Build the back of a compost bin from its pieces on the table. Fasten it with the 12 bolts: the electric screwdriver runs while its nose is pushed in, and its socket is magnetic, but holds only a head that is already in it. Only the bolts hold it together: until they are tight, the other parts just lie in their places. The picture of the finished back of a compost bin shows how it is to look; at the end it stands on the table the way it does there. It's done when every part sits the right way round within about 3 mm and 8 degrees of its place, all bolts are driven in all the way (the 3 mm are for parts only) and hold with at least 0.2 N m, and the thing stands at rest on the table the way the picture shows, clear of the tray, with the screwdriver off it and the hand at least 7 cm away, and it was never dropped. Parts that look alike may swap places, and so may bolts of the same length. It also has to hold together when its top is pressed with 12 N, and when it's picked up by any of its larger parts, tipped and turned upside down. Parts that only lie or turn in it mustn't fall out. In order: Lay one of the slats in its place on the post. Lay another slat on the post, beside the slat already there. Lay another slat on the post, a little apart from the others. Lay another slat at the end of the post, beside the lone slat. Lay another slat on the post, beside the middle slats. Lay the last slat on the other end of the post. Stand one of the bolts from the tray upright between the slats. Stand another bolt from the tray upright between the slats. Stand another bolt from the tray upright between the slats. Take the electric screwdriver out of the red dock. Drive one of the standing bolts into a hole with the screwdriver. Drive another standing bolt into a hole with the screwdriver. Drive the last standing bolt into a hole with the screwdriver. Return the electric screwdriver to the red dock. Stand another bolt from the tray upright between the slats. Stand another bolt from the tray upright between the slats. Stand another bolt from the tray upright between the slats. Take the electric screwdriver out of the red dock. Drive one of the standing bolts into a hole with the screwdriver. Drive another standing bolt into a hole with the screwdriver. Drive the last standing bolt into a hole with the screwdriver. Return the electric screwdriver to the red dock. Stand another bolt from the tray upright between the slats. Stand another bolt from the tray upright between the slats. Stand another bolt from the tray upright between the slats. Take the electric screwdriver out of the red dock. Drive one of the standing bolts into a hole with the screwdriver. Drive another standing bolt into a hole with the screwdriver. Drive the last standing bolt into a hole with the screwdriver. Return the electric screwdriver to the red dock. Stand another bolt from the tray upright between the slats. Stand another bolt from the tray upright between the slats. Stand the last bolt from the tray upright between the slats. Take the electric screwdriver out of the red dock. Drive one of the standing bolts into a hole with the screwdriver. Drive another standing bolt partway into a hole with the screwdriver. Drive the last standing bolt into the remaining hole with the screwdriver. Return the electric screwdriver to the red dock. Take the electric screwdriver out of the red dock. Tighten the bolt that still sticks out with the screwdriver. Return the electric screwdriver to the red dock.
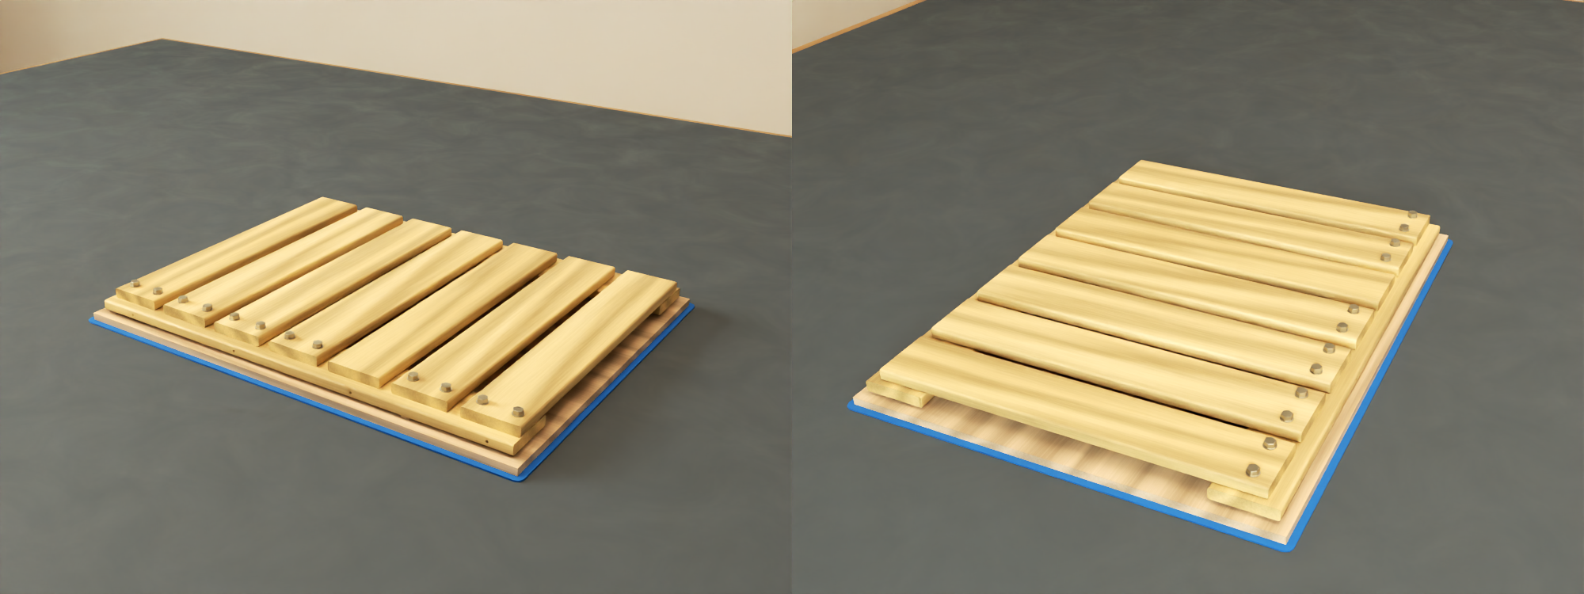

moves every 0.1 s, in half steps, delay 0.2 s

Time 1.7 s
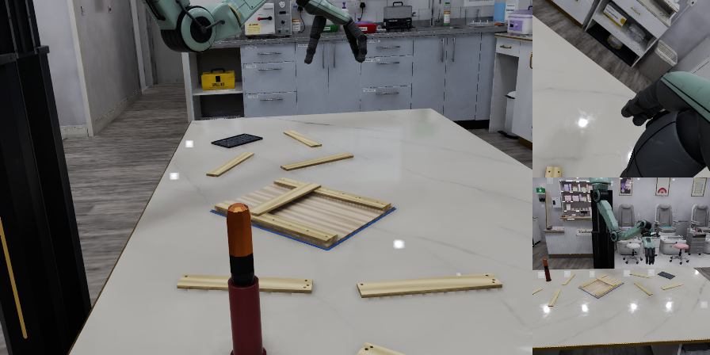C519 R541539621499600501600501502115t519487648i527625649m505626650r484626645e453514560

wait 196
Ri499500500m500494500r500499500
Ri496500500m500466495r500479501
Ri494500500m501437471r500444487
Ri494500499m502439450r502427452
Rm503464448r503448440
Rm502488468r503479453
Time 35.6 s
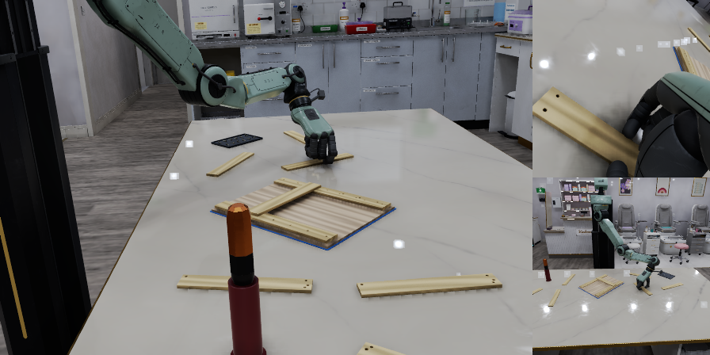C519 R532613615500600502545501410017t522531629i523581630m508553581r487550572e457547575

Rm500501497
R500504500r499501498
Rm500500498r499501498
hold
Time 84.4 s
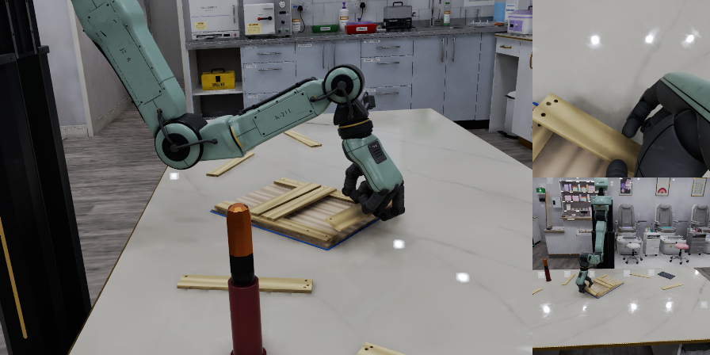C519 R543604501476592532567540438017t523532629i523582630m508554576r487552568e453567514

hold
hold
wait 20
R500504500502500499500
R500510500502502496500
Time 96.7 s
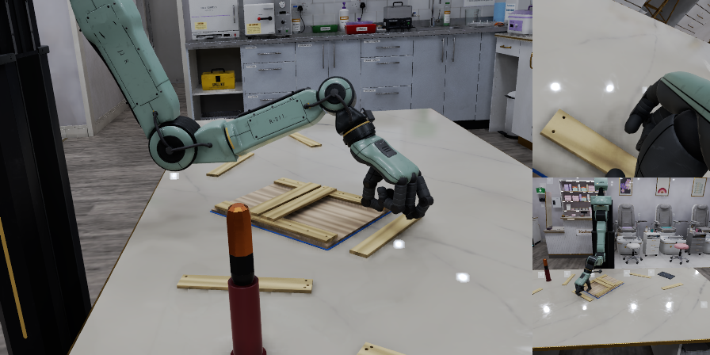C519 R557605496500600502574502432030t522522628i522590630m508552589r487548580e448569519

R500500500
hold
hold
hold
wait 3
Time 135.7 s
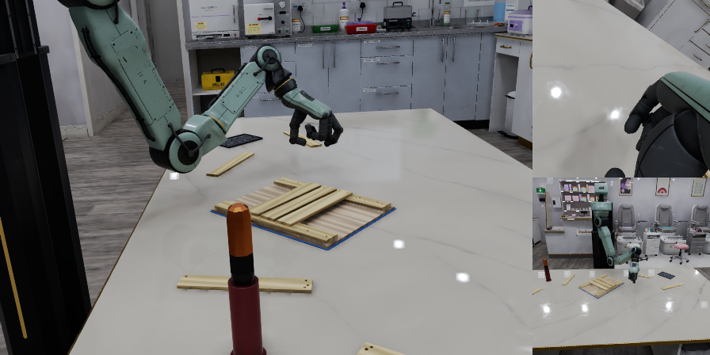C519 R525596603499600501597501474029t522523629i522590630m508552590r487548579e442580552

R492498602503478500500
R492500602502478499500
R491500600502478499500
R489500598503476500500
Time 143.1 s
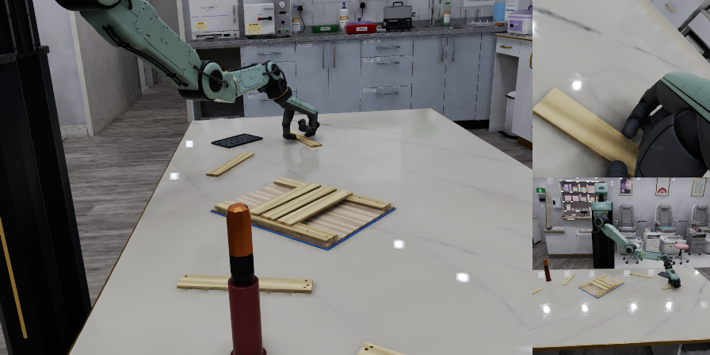C519 R520613685498600501593501536018t523531629i523581630m508553580r487550571e453547594

R499504498i501493498m500500498r500501498
R499506498500500497500m500500498r500501498
Rm500500498
Rr500501499
hold
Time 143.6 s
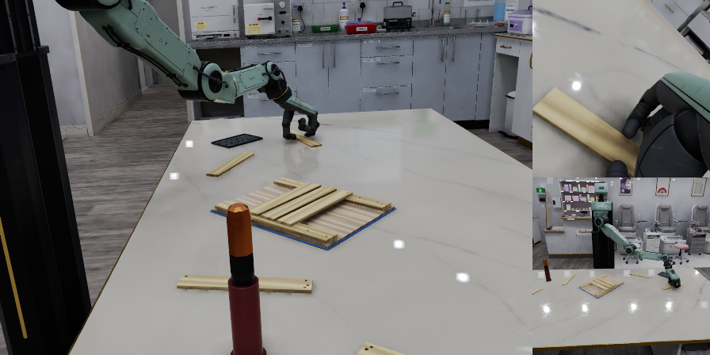C519 R520613685499600502593500536018t522531629i523581630m508554577r487551569e453548593

Rm500501499
Rr500500499
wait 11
Ri501492497
hold
hold
hold
hold
hold
hold
hold
R502502499
R502494499
R500482500
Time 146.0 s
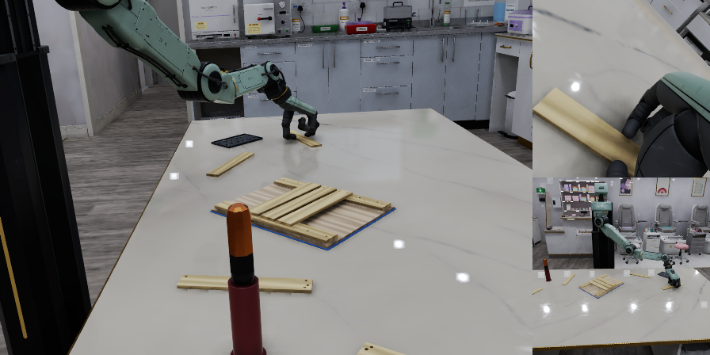C519 R520613685499600501593500536018t522531629i523581630m508555576r487552567e453548593

R500464500
R499448498
R499434498
R500430500
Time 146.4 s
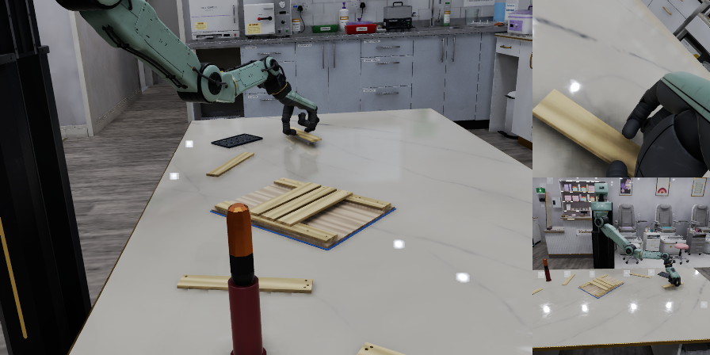C519 R520605684499600502593500536018t522531629i523581630m508555576r487552567e452549593

R500442500
R500462500
R500484500
hold
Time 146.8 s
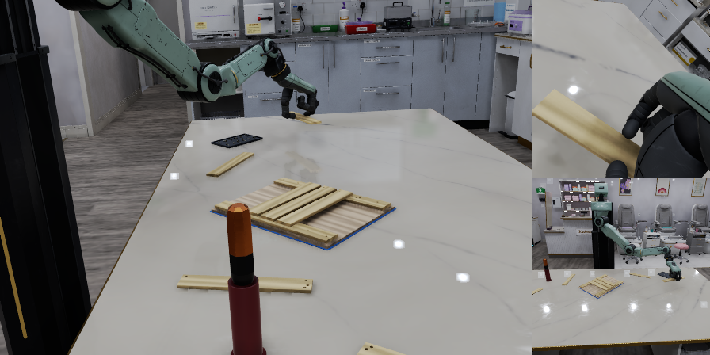C519 R520593684499600502593500536018t522531629i523581630m508555576r487552567e453548593

hold
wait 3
R500498500
R500494500
R500488500e503488500
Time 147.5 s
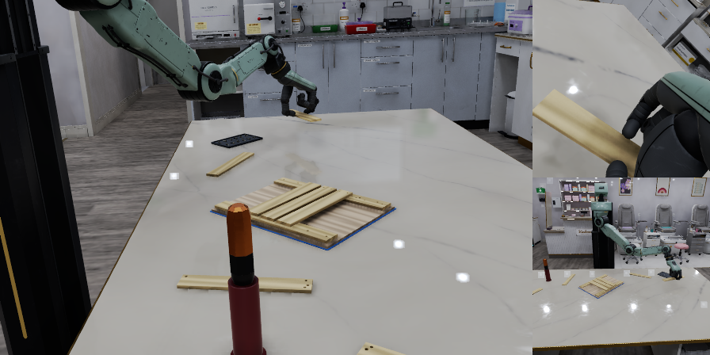C519 R520593684499600501593500536018t522531629i523581630m508555576r487552567e453548594

R500480500e502476499
R500470500e502468499
R499464498e502464499
R500456500e502456499
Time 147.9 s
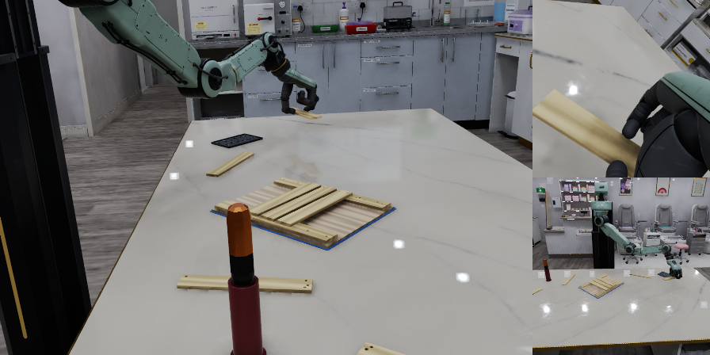C519 R520589685499600501593500536018t522531629i523581630m508555576r487552567e453543594

R500450500e502448499
R500444500e502442499
R499438498e502434499
R499432498e500424497
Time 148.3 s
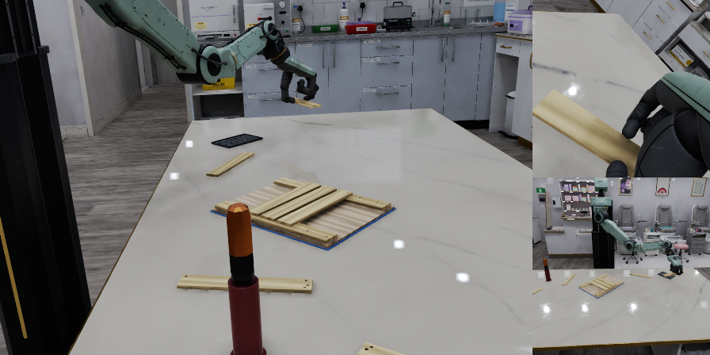C519 R520579685499600501593500536018t522531629i523581630m508555576r487552567e453533594

R499430498e499416496
R499428498e498406494
R500428497e496396491
R500426497502498499500e496388488
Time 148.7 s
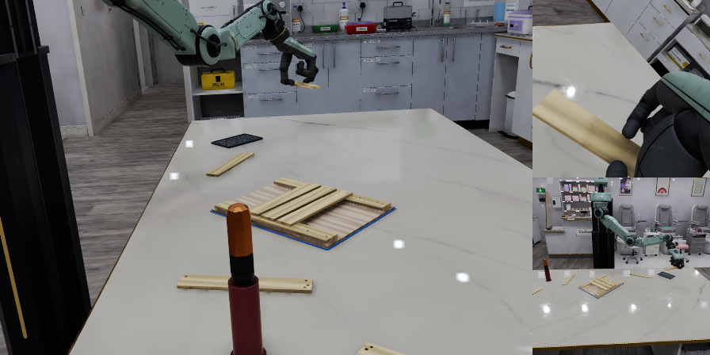C519 R520563685499600501593501536018t522531629i523581630m508555576r487552567e454521595

R499426498e493382485
R498430497e490376480
R498434497e487372477
R499436496e488370474
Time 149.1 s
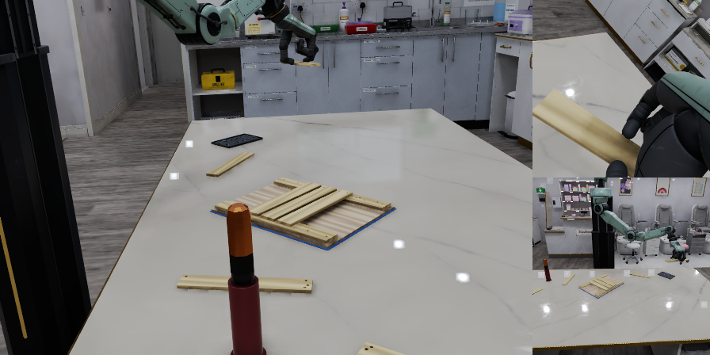C519 R520547685498600499593502536018t522531629i523581630m508555576r487552567e455508597

R498440494e485370471
R498448494e484372469
R496454495e483374468
R496462495e483380468
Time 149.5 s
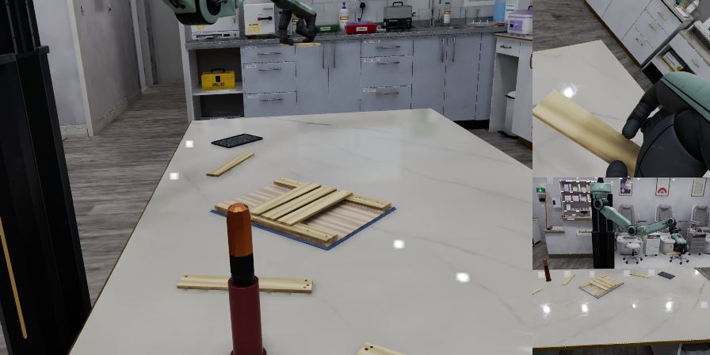C519 R521533685497600499593503536018t522531629i523581630m508555576r487552567e455497598

R496470495e483388468
R498478494e483398468
R498486494e484412469
Re485426471
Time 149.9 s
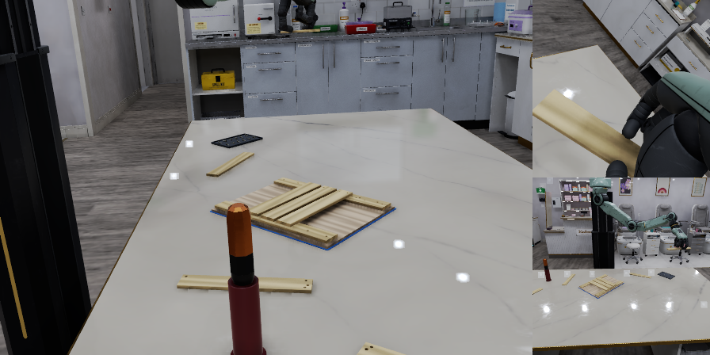C519 R520525685498600499593503536018t522531629i523581630m508555576r487552567e455488597

Re486440475
Re490452480
Re492464486
Re496476491
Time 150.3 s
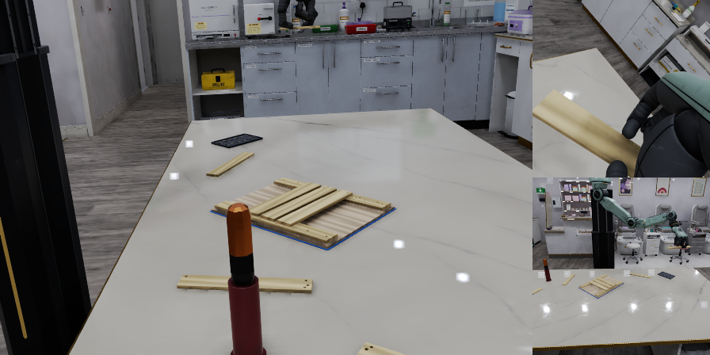C519 R520524685498600500593502536018t522531629i523581630m508555576r487552567e454481595

hold
Rt501506499
R499498498
R496504485501494502500
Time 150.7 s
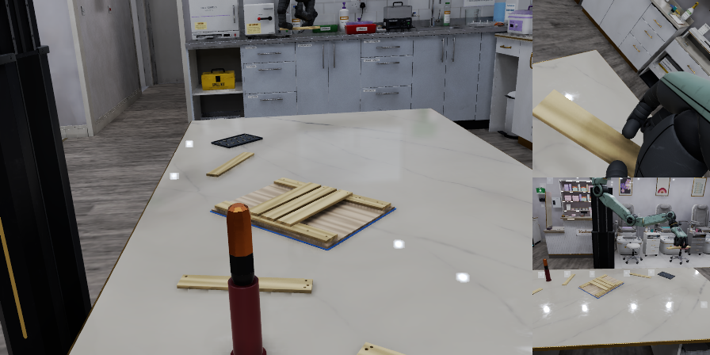C519 R520524684499600501593501537018t522531629i523581630m508555576r487552567e453478594

R495516466501486502500t500507498
R494528442500478503500t500507497
R492538423500472503500
R486544415500468503500
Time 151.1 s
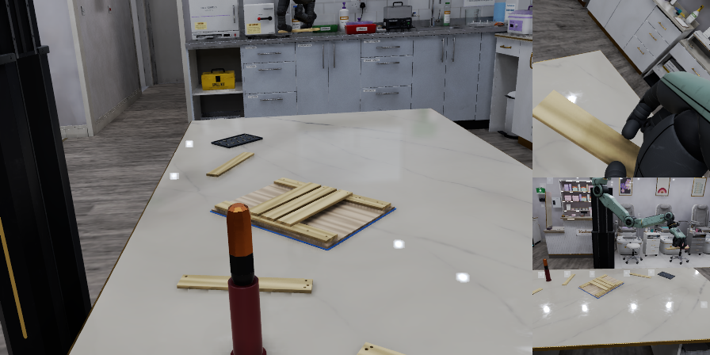C519 R519527679498600501590501543018t523530630i523580630m508555576r487552567e452487586

R483546415498466504500
R485544414498466504500
R486542412498466504500
R485542411498466504500
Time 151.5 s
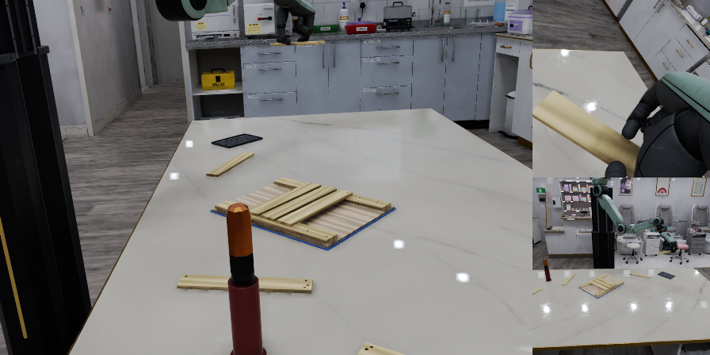C519 R516536661496600500577503564018t523530630i523580630m508555576r487552567e448502568

R484544409498466504500
R484546409496466505500
R483548412496464505500
R483548415498464504500
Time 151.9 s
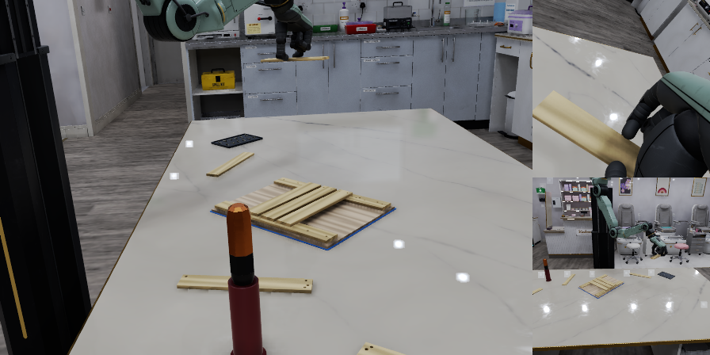C519 R512546640495600498557505582018t523530630i523580630m508555576r487552567e443510553

R483546415498466504500
R482546413495466504500
R483544415495466504500
R483544415497466502500
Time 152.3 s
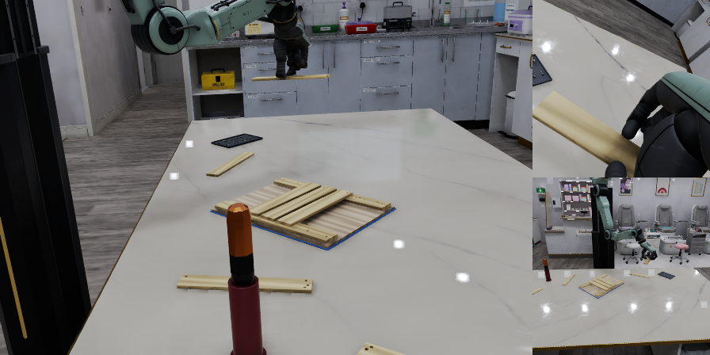C519 R508556621494600494533507594018t523530630i523580630m508555576r487552567e439514541

R482546413497466502500
R483546415495468504500
R484544417494468502500
R484544417494466502500
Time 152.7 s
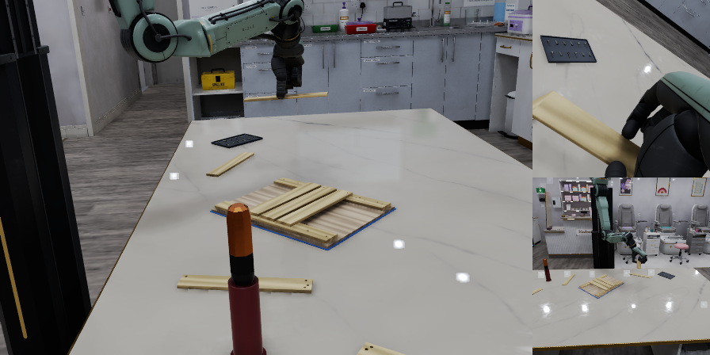C519 R504566601495599491507509599018t523530630i523580630m508555576r487552567e435516534

R484544417494466502500
R483544415496466501500
R483544412496466501500
R483544412494466502500
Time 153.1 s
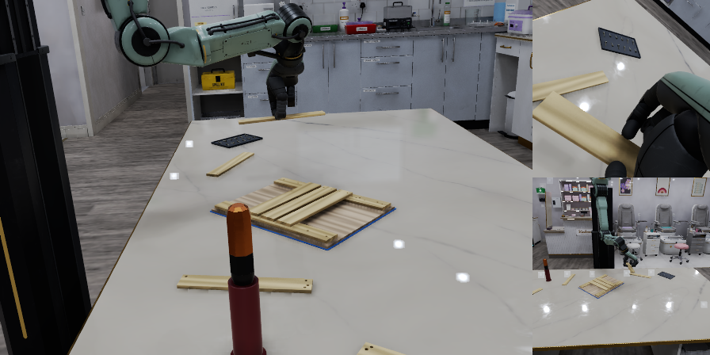C519 R500576582497599487481512597018t523530630i523580630m508555576r487552567e433517529

R483546412494466502500
R483546412494466499500
R482546413494466499500
R480546415493466500500
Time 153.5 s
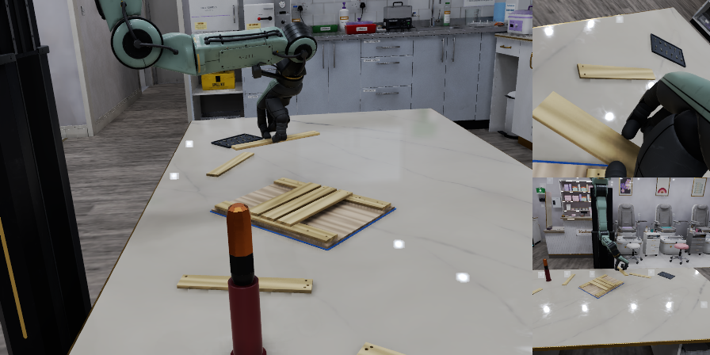C519 R497586562501599485456514589018t523530630i523580630m508555576r487552567e431518526

R483546415493466500500
R485542424494470499500
R487538437494474499500
R491532459494484499500
